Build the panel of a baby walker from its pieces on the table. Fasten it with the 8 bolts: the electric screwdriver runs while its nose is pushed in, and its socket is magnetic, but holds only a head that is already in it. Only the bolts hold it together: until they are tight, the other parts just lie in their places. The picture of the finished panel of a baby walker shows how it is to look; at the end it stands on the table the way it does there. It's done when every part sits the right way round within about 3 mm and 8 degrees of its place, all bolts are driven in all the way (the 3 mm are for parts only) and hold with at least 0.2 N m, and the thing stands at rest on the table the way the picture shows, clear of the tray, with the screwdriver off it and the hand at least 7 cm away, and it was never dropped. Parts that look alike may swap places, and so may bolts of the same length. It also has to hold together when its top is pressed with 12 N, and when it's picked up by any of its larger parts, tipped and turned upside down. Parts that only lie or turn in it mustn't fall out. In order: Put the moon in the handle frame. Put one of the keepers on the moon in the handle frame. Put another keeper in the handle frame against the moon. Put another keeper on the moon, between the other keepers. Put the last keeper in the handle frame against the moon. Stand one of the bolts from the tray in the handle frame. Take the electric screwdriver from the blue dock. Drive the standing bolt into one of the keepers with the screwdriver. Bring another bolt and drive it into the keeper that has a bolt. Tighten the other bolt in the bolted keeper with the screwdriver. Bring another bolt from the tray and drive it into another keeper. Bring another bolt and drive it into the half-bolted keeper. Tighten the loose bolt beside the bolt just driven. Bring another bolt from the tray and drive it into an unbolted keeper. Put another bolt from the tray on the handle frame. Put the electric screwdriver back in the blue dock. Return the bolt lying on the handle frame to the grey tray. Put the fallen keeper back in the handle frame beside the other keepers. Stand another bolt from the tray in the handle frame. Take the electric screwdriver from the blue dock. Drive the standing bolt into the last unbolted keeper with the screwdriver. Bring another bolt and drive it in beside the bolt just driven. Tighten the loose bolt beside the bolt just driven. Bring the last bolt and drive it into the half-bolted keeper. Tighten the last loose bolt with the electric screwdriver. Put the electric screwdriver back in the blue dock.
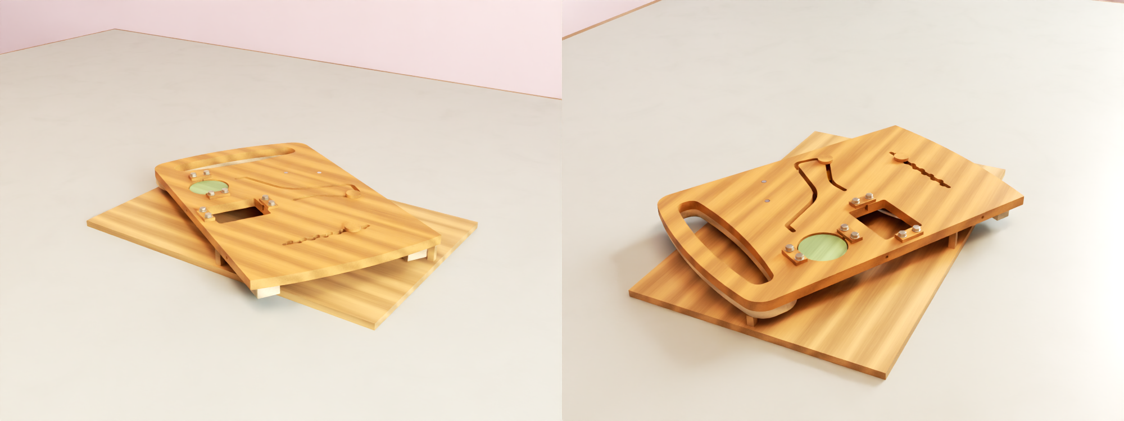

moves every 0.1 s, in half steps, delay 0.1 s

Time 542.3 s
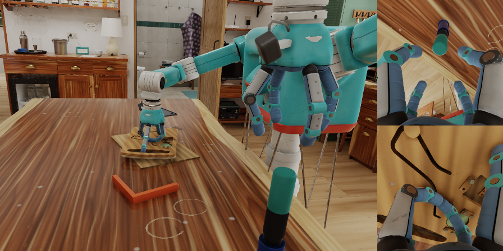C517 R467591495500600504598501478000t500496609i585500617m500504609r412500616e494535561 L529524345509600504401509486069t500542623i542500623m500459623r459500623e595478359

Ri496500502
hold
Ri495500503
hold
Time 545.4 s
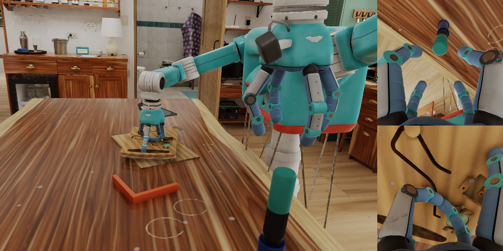C517 R467591495500600506598501478000t500496609i581500619m500504609r413500616e494534560 L529524345509600504401509486069t500542623i542500623m500459623r459500623e595478359

hold
hold
hold
hold
hold
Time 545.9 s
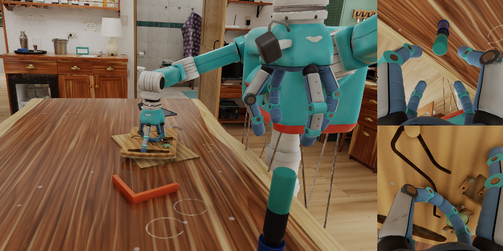C517 R467591495500600506598501478000t500496609i581500619m500504609r413500616e494534560 L529524345509600504401509486069t500542623i542500623m500459623r459500623e595478359

hold
hold
Ri498500501
hold
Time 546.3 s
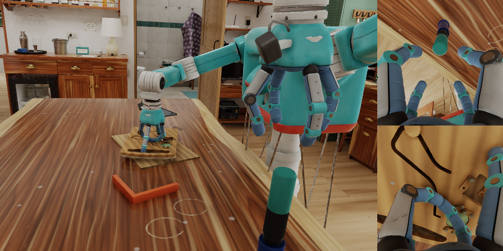C517 R467591495500600506598501478000t500496609i582500619m500504609r413500616e494534560 L529524345509600504401509486069t500542623i542500623m500459623r459500623e595478359

hold
Ri498500501
hold
hold
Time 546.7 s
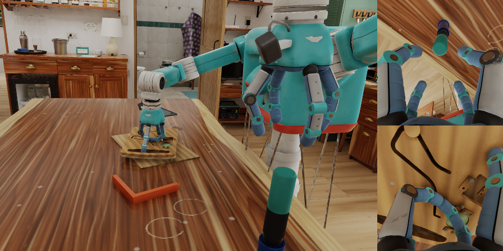C517 R467591495500600506598501478000t500496609i582500619m500504609r413500616e494534560 L529524345509600504401509486069t500542623i542500623m500459623r459500623e595478359

hold
hold
hold
hold
hold
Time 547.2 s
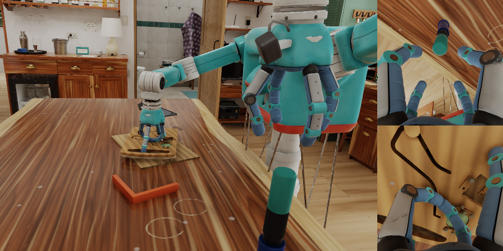C517 R467591495500600505598501478000t500496609i582500618m500504609r413500616e494534560 L529524345509600504401509486069t500542623i542500623m500459623r459500623e595478359

hold
hold
hold
hold
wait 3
